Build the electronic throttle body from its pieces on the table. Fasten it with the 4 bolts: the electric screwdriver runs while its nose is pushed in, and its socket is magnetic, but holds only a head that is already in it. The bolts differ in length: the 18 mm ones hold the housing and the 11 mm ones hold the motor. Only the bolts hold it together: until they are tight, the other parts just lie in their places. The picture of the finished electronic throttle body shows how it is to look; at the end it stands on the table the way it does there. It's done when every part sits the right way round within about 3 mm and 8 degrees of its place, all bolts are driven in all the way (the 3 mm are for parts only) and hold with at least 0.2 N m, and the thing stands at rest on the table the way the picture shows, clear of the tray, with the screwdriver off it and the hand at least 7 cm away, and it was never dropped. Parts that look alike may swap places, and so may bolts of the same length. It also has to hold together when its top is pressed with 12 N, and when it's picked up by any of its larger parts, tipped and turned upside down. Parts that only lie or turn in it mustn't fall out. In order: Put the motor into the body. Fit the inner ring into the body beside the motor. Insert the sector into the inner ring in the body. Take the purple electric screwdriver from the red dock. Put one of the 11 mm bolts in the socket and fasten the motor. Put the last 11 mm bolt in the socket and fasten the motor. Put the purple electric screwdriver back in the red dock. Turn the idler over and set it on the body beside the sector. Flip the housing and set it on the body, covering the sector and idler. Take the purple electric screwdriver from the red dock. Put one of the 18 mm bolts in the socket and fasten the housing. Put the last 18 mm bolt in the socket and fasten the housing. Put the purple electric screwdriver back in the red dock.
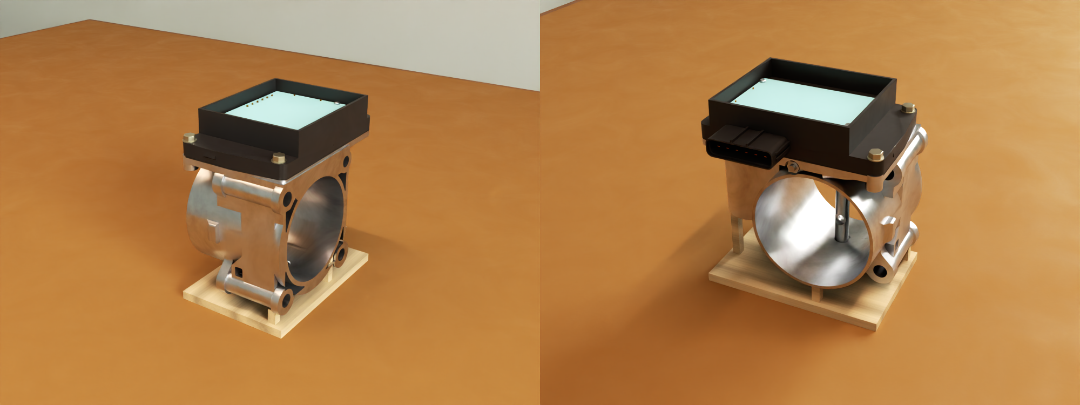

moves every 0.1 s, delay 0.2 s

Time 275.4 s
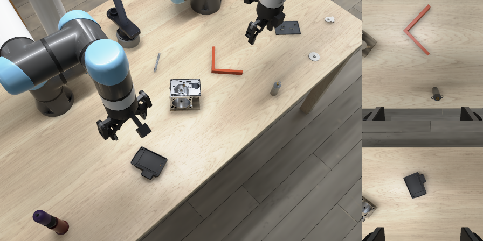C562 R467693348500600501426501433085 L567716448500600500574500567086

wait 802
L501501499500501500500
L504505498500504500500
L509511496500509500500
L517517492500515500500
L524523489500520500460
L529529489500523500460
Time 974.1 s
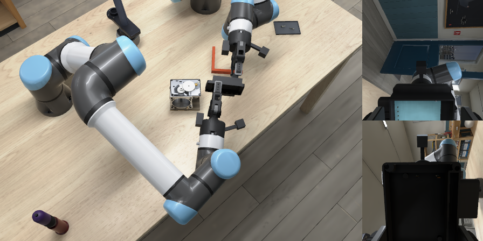C562 R528715395511479597501598521077 L543713399490519402499402481085

L499500497
hold
L500500500
L500500500500500500494
L500500500
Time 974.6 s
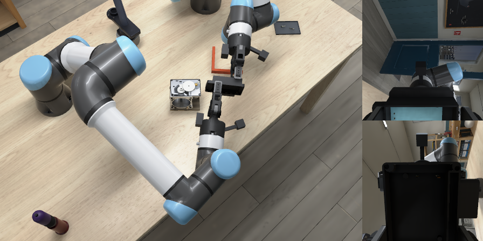C562 R528715395511479597501598521077 L543714396490519402499402481086

hold
L500500500499500500504
hold
L500500500500500500500
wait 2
L500500500500500500496
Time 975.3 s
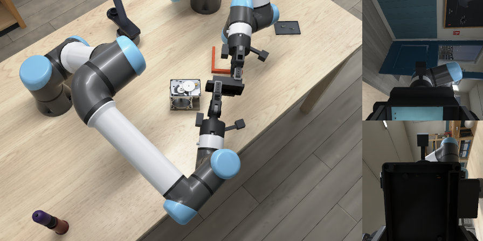C562 R528714395511479597501598521077 L543714396490518402498402482080

hold
hold
L500499500500500500490
L500499500500500500490
L500499500500500500490
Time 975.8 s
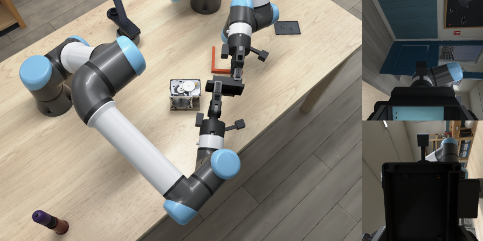C562 R528714395511479597501598521077 L543714397490519402498402481078

hold
hold
L500500499
hold
hold
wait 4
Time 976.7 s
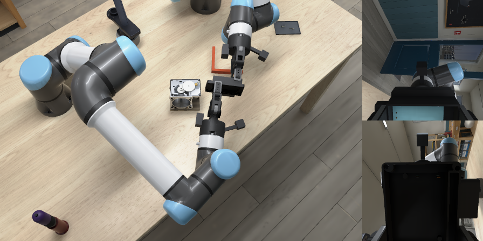C562 R528715395511480597501598520077 L543714397490520402498402481077

hold
hold
hold
hold
hold
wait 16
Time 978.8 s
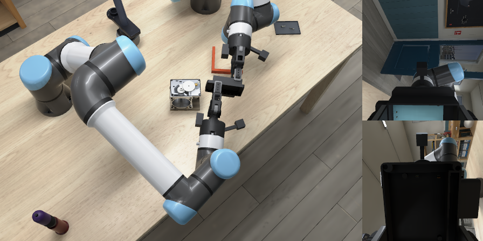C562 R528715395511480597501598520077 L543714397490520402498402481077

hold
hold
hold
hold
hold
hold
hold
hold
hold
L499499500
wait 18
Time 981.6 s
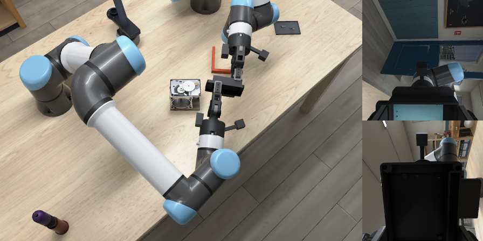C562 R528714395511480597501598520077 L543714397490520402498402481076

hold
hold
hold
hold
hold
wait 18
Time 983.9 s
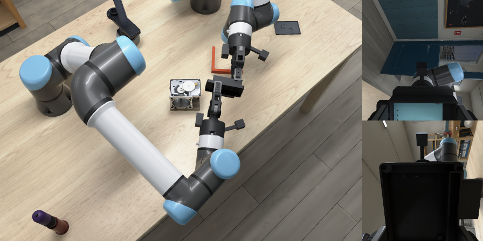C562 R528715395511480597501598520077 L543714397490520402498402481076

hold
hold
hold
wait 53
R501500501500500500514
hold
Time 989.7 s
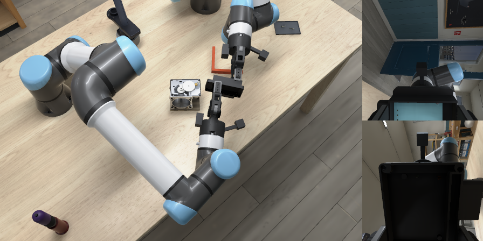C562 R528714395511479597501598521077 L543714397490519402498402481076

hold
hold
R500500499
R500501497
R499501494
R497503486 L500499503
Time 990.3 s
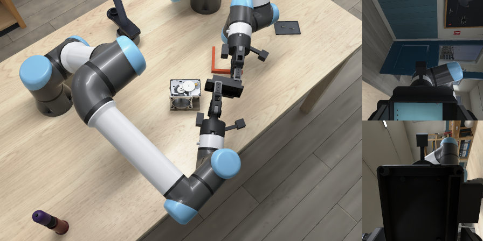C562 R528715395511480597501598520085 L542713397490519402498402481076

R495505478499500501500 L500499507501500500500
R489506472496500504500 L497500514505500500500
R482504470492499507500 L493503522510500500500
R473502466489499510500 L485507528518499499500
R467501465486500512500 L477512530525498498500
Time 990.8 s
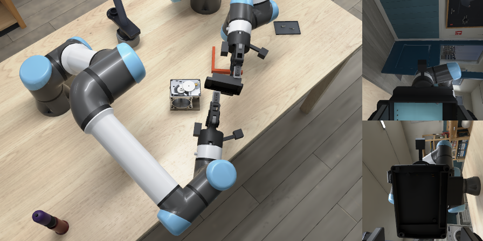C562 R526717386511482598498598518085 L542713400489521403498402479076

R463498466484500513500 L470517528530497498500
R461497468484500514500 L465520525533497498500
R461497469484501514500 L462522522533497497500
R461496470484502513500 L460524521533497497500
R460495472484502513500 L461527517532497497500
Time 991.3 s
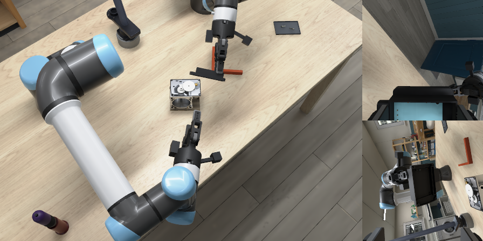C562 R508717366512509599476597494085 L528721414492562422499421438076

R459494475484502513500 L465528514532498497500
R460493476484503512500 L469532511531498497500
R461493475484504512473 L473534509528497498500
R459492474484505512500 L478535508524497498500
R459492474484505512500 L484530506519498498500
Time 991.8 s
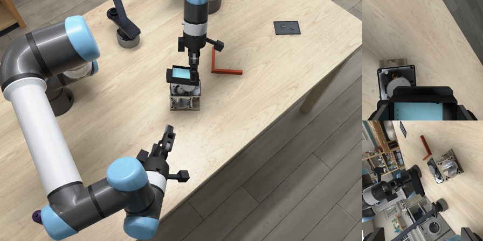C562 R486714351512539592453583471085 L508737422500595469500469405076

R459493474484505512500 L490522503512499499500
R457495474484506511500 L495513501506499500500
R456495476484507510500 L499505500
R456494477485507510500
R455495476484508510500
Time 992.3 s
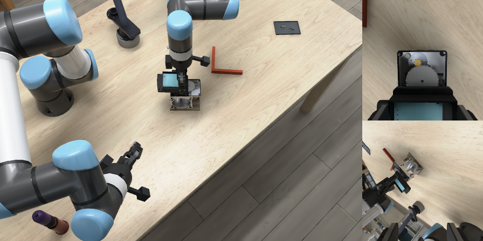C562 R463711336510565575433560456058 L500751425503600500503499400076

R457497475484508510500 L500500500
R458496475484508509500
R457495474484509509500
R456496475483510508500
R456498476483510507500
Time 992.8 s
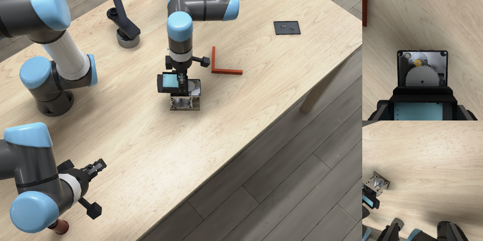C562 R442709323508583555419537455058 L501751425503600500503500400076

R456500477483510506500
R458503478483510506500
R459507478483510506500
R461511478484510505500
R467514481486509503500
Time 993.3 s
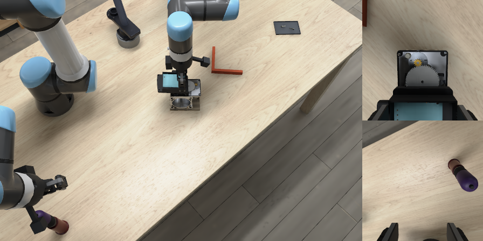C562 R416708308505597523407512466058 L501751425503600500503499400076

R476514486489506502500
R486512492493504502500
R495509497
R499505499
hold
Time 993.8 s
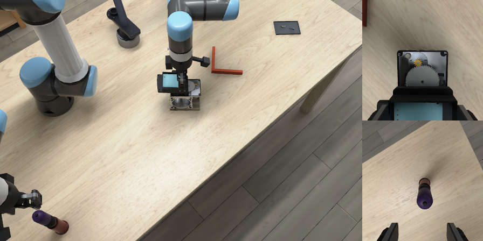C562 R400715299502600502402502479058 L501751425503600500503499400076

hold
hold
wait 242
L502500500
L507500501501500499500
L513499501501500498500
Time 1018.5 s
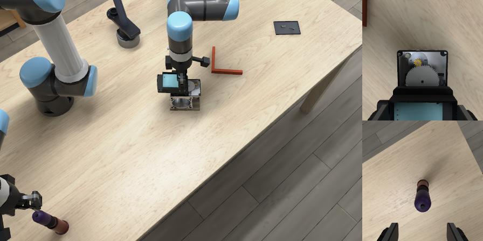C562 R400716298501600501402501479058 L500751425503600500503499400076

L520499501501501496500
L523500500501501495500
L520503500501500496500
L513506500
L506507500
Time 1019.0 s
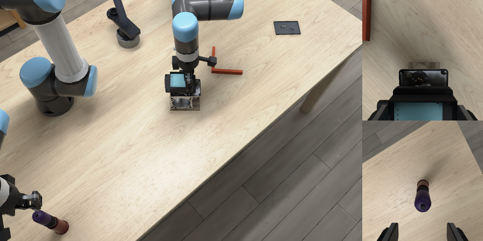C562 R400716298501600501402501479058 L507751425507600501502501400076

L502505501500500499500
hold
hold
hold
hold
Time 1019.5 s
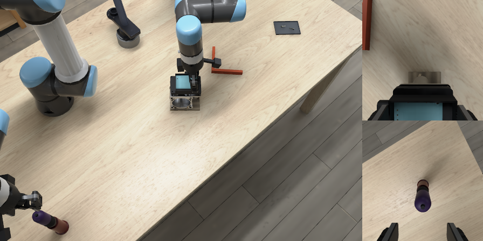C562 R400716298501600501402501479058 L512754426510599502503502400076

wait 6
L500501499
L499503499
L499504500
L500503500
L500503500
L499504500
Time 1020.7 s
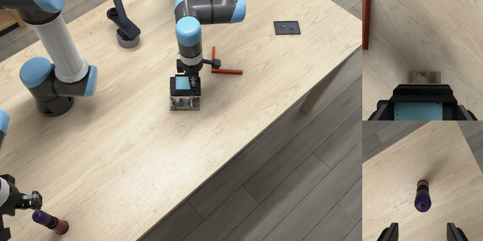C562 R400716298501600501402501479058 L512755425510599502503502400076

L499504500
L499503500
L500504499
hold
hold
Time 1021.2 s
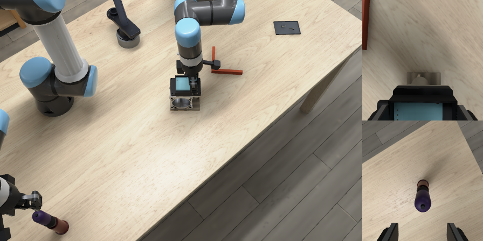C562 R400716299501600501402501479058 L512756425511599502503501400076

L500503500
L500503501
L500502501
L499502501
L498502501
L498502500
L497502499
L498502498
hold
L499503498
L500503498
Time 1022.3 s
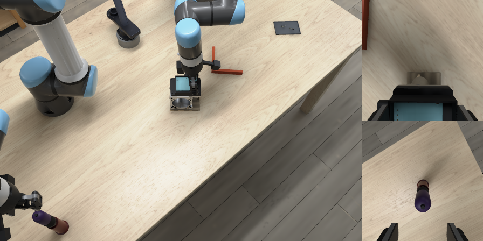C562 R400716299501600501402501479058 L512756425510599502503502400076

L500504499
L499505501
hold
hold
hold
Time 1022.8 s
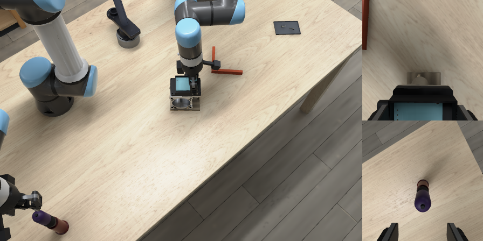C562 R400716299501600501402501479058 L512756425510599502503501400076

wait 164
L499505500500500500514
hold
hold
hold
hold
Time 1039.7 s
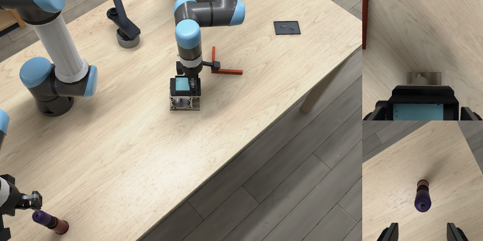C562 R400716298501600501402501479058 L512758425510599502503502400085

R500503500 L500497501
R500508501 L500494501
R500516501 L501489500500499500500
R500522500 L502483501500498500500
R500526499 L506478505499494500500
R500525499 L511478510499488501500
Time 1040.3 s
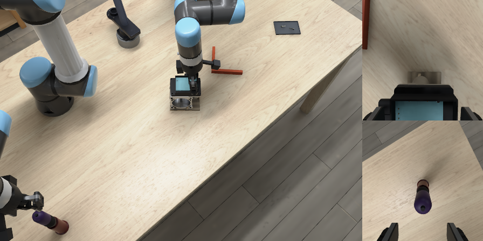C562 R400720299501600501402501479058 L512755425510599502503502400086

R500524500 L518482518499481501500
R501522501 L524487525498474500500
R500522501 L530490529497470500500
R500522501 L534492531498468500500
R500521501 L536495533498468500500
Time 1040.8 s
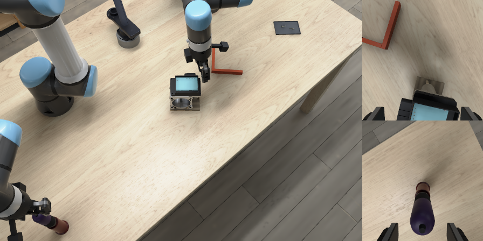C562 R400733299501600501402501479058 L520745433509600501532498405086

R500520500 L537498535498467500500
R500516500 L536500535498468501500
R501511500 L535500533498469500500
R501505500 L536502532499468500500
R500502500500500500465 L537504533499468500460
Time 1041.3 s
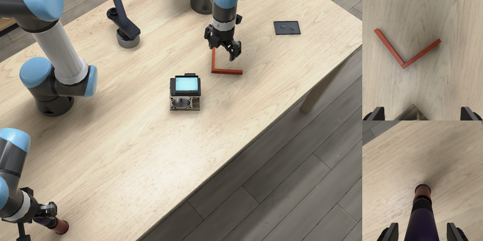C562 R400744299501600501402501479058 L539742452507600501581495441086

R500500500 L537505534499469500460
L536506535499469500460
L536507535499469500462
L537507535499468500500
L536509534500468500500
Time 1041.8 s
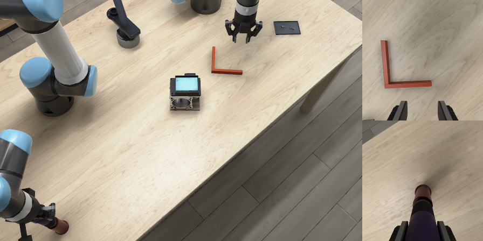C562 R400746299501600501402501479035 L558745471505600500600495498042

L536512535500468500500
L537513535500468500500
L537511534500469500500
L539511533499468500500
L539512532499468500500
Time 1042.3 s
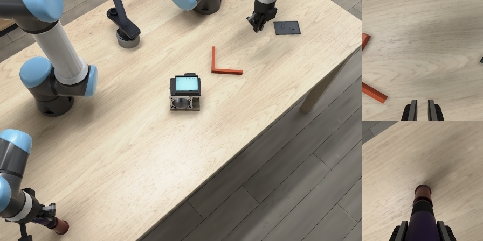C562 R400746299501600501402501479035 L578750490503600500583497556013

L538514532500467500500
L535515531501468500500
L534516530500468500500
L533518531500467500500
L531520531501467500500
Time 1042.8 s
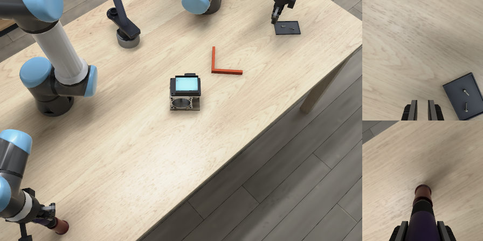C562 R400746299501600501402501479035 L598757509501600500535500594013

L530522531501468500500
L526522526500473500500
L520522519500479500500
L513519511501487499500
L507514505501494499500
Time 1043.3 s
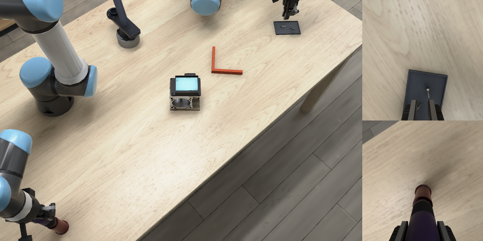C562 R400746299501600501402501479035 L614768525500600500476500597013

L503507502
hold
L500500500500500500500
hold
hold
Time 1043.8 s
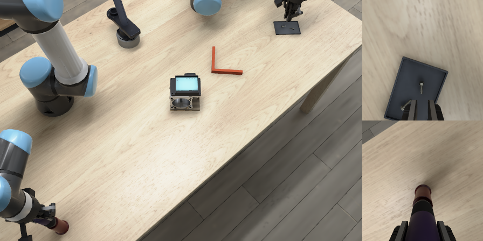C562 R400746299501600501402501479035 L617774529500600500464500593013

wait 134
L500501500
L500506499
L500512498
L500516498
L499518498
L499516498
L500512499
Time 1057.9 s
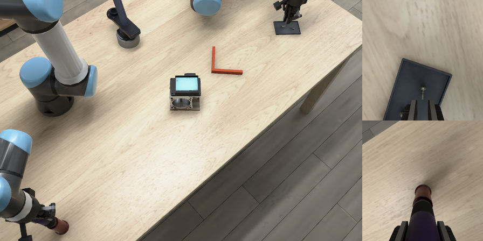C562 R400746299501600501402501479035 L618779528500600500464500593013

L500508500
L499505500
L499503500
hold
hold
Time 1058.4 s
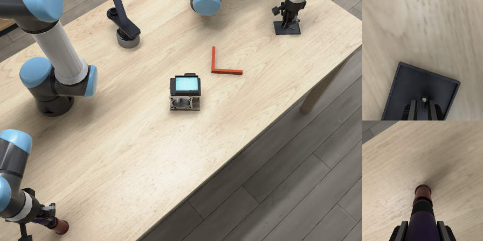C562 R400746299501600501402501479035 L617785527500600500464500593013

L500500500500500500487
hold
hold
hold
hold
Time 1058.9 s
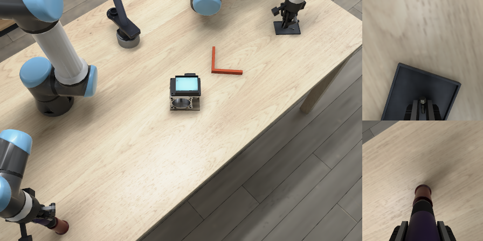C562 R400746299501600501402501479035 L617785527500600500464500593008

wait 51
L500500500500500500514
L500500500500500500504
hold
hold
hold
L501500501
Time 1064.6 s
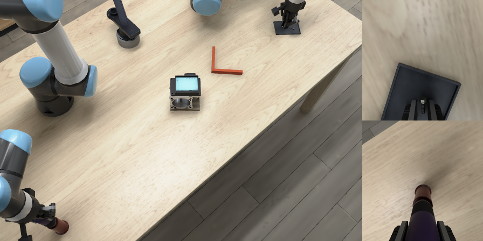C562 R400746299501600501402501479035 L617785527500600500464500593012

L502501501
L502501500
hold
hold
L500501500500499499494
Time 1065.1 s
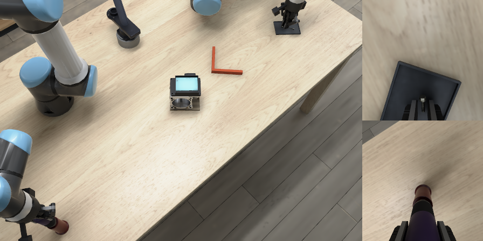C562 R400746299501600501402501479035 L618785528500600500464500593012

L500501500500499499494
L500501500500500500494
hold
hold
hold
hold
